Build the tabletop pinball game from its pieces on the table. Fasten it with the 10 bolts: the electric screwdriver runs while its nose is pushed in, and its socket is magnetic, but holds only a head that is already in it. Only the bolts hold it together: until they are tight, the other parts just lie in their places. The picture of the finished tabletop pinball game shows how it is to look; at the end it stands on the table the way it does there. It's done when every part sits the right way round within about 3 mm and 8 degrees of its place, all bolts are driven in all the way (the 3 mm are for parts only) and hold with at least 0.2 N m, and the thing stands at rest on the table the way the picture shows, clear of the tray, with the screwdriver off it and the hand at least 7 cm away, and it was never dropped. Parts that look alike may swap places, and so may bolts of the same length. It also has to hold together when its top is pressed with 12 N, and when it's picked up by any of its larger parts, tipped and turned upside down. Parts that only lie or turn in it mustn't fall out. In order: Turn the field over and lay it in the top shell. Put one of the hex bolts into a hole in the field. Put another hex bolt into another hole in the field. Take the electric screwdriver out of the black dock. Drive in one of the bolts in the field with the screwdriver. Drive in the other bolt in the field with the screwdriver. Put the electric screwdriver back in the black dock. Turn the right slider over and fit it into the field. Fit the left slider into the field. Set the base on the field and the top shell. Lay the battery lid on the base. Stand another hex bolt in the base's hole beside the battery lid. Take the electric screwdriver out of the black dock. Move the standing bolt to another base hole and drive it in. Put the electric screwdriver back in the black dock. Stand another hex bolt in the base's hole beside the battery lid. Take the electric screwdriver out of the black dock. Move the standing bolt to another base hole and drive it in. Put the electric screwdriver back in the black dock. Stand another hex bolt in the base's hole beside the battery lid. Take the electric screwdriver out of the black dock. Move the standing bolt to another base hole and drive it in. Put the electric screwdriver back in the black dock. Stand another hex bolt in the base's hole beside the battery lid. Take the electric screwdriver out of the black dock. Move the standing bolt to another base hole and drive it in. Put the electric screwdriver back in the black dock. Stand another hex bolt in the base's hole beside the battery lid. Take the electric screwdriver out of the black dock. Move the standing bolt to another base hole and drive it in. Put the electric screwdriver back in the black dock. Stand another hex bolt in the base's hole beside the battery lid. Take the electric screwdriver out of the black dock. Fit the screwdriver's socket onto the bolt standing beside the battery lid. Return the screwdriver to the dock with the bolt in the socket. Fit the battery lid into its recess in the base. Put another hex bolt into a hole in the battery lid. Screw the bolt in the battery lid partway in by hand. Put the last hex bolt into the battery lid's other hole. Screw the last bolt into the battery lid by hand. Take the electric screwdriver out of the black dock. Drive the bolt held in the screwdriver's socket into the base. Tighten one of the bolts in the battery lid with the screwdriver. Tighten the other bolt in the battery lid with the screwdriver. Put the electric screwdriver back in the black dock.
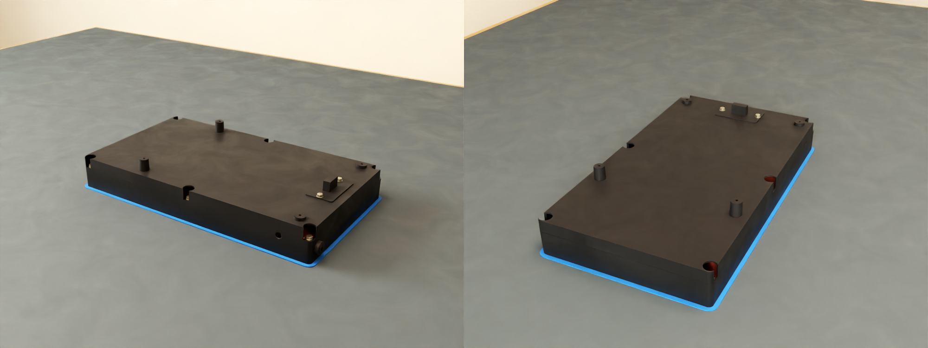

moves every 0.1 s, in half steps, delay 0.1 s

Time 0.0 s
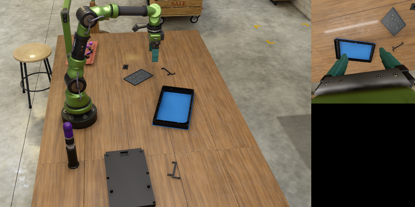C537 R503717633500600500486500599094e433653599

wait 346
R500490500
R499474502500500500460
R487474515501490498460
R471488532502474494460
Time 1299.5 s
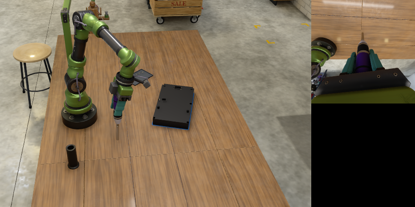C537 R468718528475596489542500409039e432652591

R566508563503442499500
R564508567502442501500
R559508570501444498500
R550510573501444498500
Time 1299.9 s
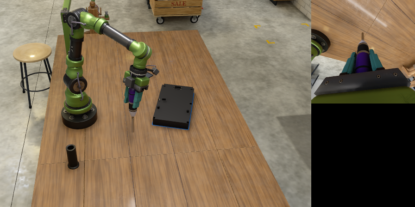C537 R482721542483596480577500436039e426651591

R542510577503442499500
R537508581502442501500
R538508584502442501500
R540510584503442499500
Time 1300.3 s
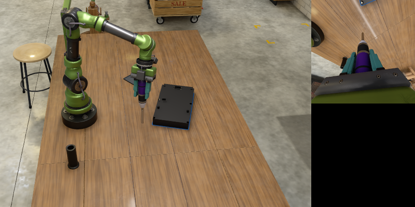C537 R491723559493597475597500476039e421651590

R537510586503444499500
R534508589502444501500
R531506592502442501500
R530504596502442501500
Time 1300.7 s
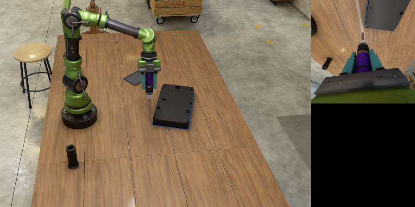C537 R499725579504597476598501519039e421651591

R529504598502444501500
R533506599503446499500
R537508598503448499500
R537510586500456500500
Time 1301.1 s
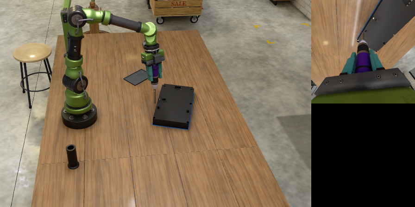C537 R506727601514597481581500558039e424651596

R535510572500464500500
R529510560502470501500
R521512545502478501500
R512514523500488500500
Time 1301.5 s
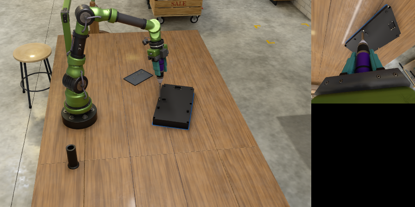C537 R513730616518597485563500578039e430653604

R504516506
R500510500
hold
hold
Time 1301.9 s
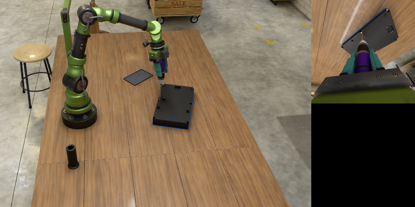C537 R514733618518597486560501580039e432654606

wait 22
R499500497
R497504495501498504500
R497506495
R501506498499500502500
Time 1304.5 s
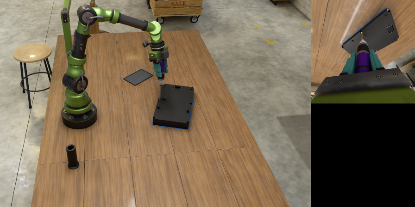C537 R514733617517598486560501580039e432654606

hold
hold
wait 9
R498498499
R498500499
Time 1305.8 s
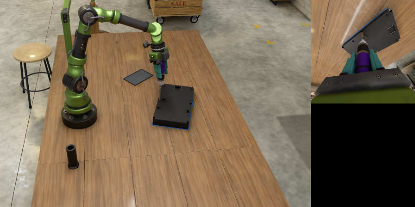C537 R514734617516598486560502580039e433654607

hold
R500502500
R500504500
hold
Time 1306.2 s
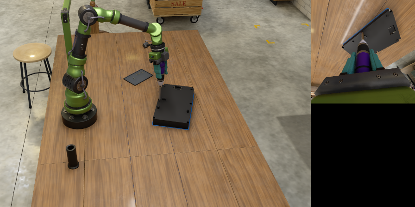C537 R514735617516598486560502580039e433654607

hold
hold
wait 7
R502502501e501502511
hold
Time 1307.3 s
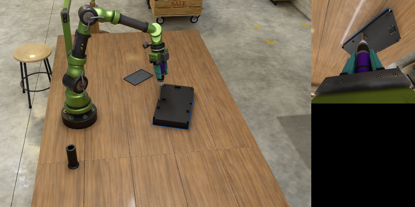C537 R514735617516598486560502580039e433654607

R499502504
R497502501
R496502501
R496502499
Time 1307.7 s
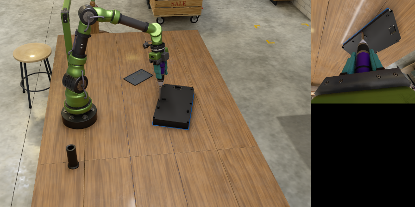C537 R514735617516598485560502580039e432654608

R499502497
R503502497
R505502497
R504502499
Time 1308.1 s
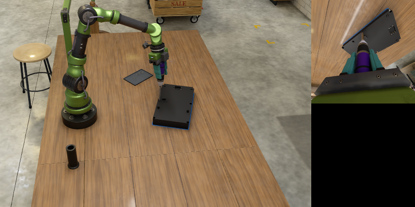C537 R514735617516598486560501580039e432654608

R503502503
R503500505
R498500506
R497500503
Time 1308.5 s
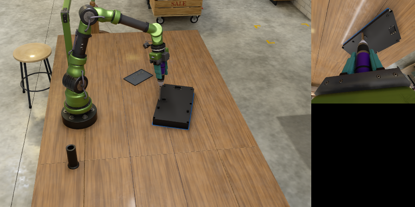C537 R514735617516598485560503580039e433654609

R496500499
R497500497
R500500494
R504500495
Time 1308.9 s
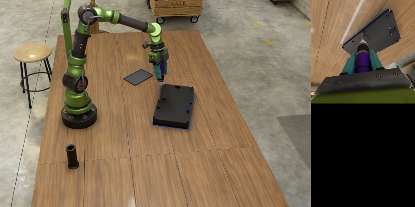C537 R513735617517597485560502580039e432654608

R505502497
R506500502
R504500506
R500500506
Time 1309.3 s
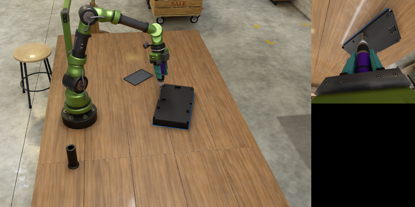C537 R514735617515598486560502580039e433654608

R494500506
R495500503
R499502496
hold
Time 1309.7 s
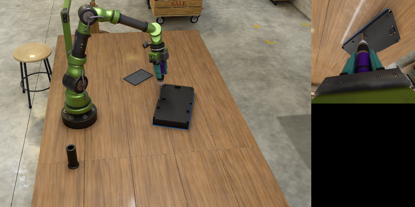C537 R514735618517597485560502580039e432654608

hold
hold
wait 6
R501500498497504501500
R501502498497518501500
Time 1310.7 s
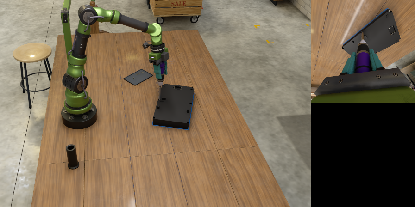C537 R514735617516598486560501580039e432654608

R499502497498530499500
R496502499500536500500
R496502499500538500500
R496502499500538500500
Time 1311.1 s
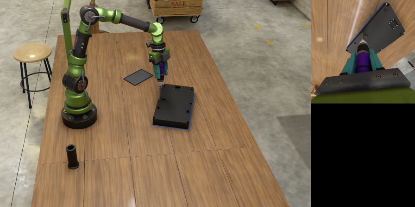C537 R513735617512598483576502564039e434655610

R496500499500538500500
R499502497500538500500
R500502500498536499500
R500502500498536499500
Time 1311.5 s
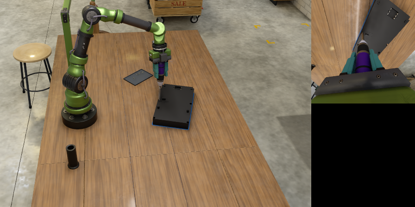C537 R512735616506598480592502540039e435656613

R499500502498538499500
R497498501500538500500
R496498501501536498500
R496498499501536498500
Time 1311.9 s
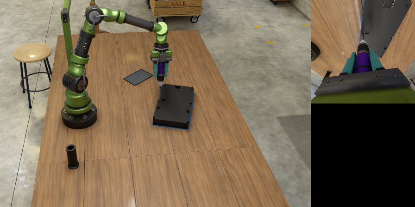C537 R512736616500598478599502513039e438658616

R498498499500536500500
R498498499500538500500
R498498499500538500500
R499498502500536500500
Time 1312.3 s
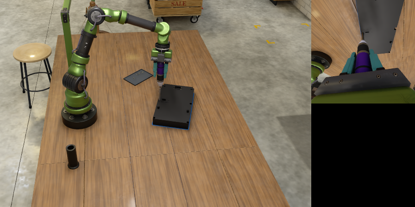C537 R511736616495598479599502484039e439659618

R499498502500532500500
R499498502500518500500
R500498500500506500500
hold
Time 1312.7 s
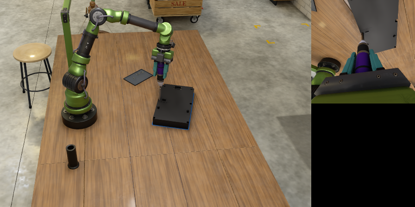C537 R511736617491598480594502466039e441661620

hold
hold
hold
hold
hold
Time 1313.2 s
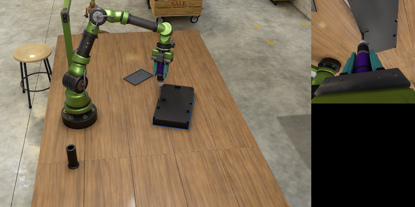C537 R511736617491598481594502466039e441661620

hold
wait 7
R500496500
R499492502
R499488502
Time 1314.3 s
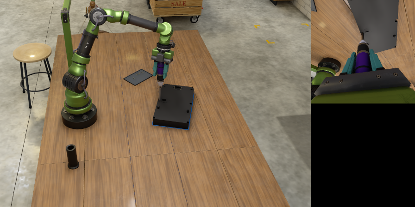C537 R511735617491598481594502466039e441661620

R500488500
R500488500
R500488500
R500488500500502500500
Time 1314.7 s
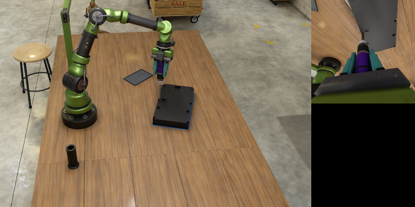C537 R511733617491598480594502466039e441661620

R499484502500504500500
R497482503500510500500
R492486506500516500500
R492492506500522500500
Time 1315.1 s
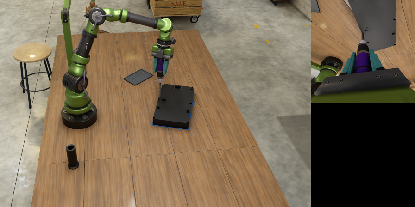C537 R510730617490598481593502462039e440660619

R492494506500524500500
R494494506500522500500
R494496506500518500500
R496496507500514500500
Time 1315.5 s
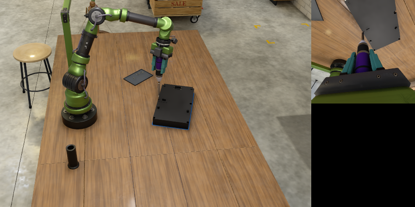C537 R509729618487598483585502447039e440660620

R497496503500510500500
R497496501500508500500
hold
R500498500
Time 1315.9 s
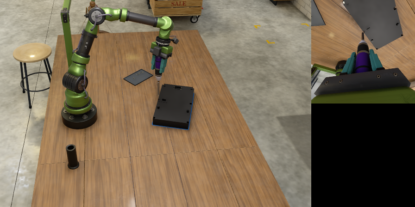C537 R508729619485598484580502440039e440661620

hold
hold
hold
hold
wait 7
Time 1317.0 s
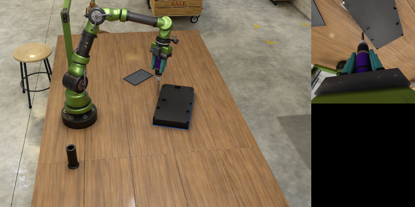C537 R508729619485598484580502440039e440661620

hold
hold
hold
hold
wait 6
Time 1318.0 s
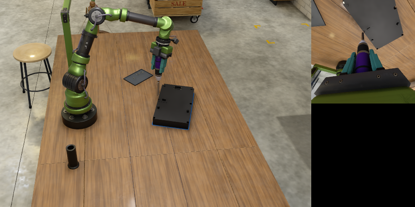C537 R508729619485598484580502440039e440661620

hold
hold
hold
hold
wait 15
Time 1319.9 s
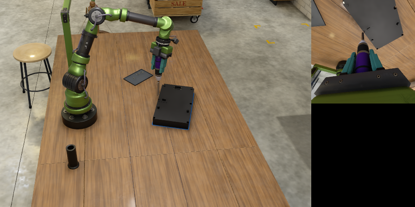C537 R508729619485598484580502440039e440661620

hold
hold
hold
hold
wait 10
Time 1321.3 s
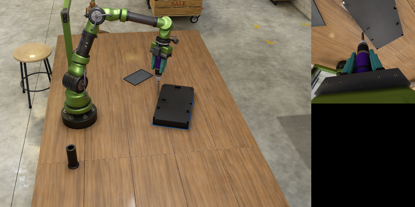C537 R508729619485598484580502440039e440661620

hold
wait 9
R504498499
R516498497500496500500
R532498493500494500500
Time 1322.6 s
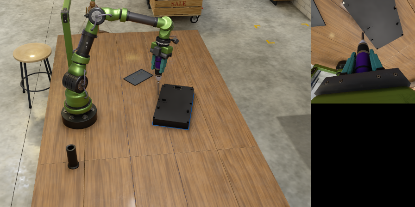C537 R508729619485598484580502440039e440661620

R547498490500492500500
R561498488500488500500
R576498485500486500500
R587498484501484498500
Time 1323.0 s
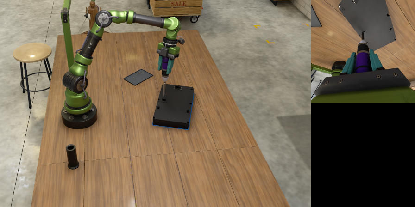C537 R518729617486598483584503445039e449666622

R588498480501484498500
R585498479501484498500
R578500481500486500500
R568504484498488499500
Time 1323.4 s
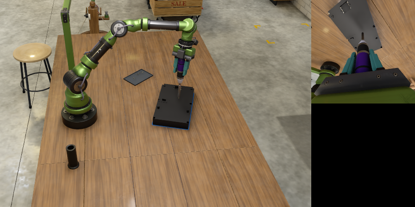C537 R537728613488598482590503456039e466677620

R557508487499490497500
R541510490501494498500
R523514495
R509514499500498500500
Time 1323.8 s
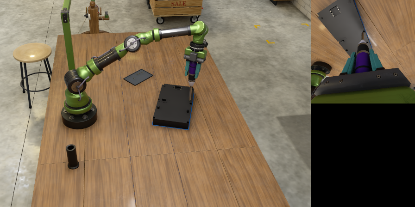C537 R549730610490598481593502462039e480692613

R502506501
hold
hold
R498498499
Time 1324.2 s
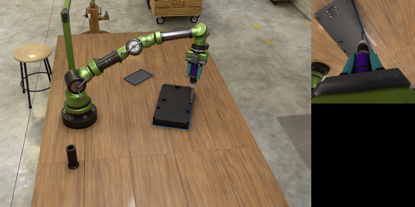C537 R550733610490598481593503463039e481694612

hold
R500498500
hold
hold
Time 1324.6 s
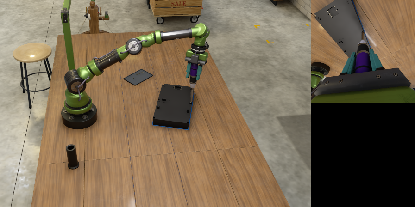C537 R550733610490598481593503463039e481693612

hold
hold
hold
hold
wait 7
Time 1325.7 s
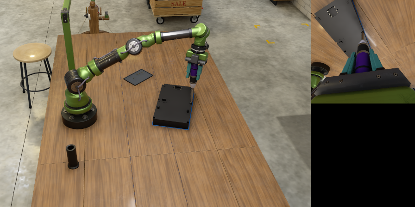C537 R550733610490598481593502463039e481693612

hold
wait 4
R500504500
R501512498
R501512498
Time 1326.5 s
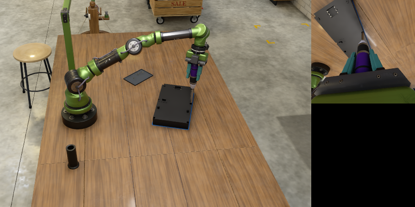C537 R550734610490598481593503463039e481693612

R498508499
hold
hold
hold
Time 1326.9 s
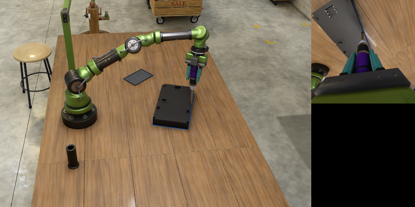C537 R550735610490598481593502463039e480692614

hold
hold
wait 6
R502500501
R501502503
